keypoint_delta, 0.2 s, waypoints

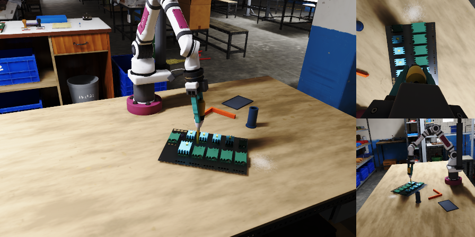R 89 475 910, 19 98 -8, -39 0 -92, 37. Camera 621, 1 47 88, 100 -2 0

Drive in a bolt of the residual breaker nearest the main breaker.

R500504500486500467514500533
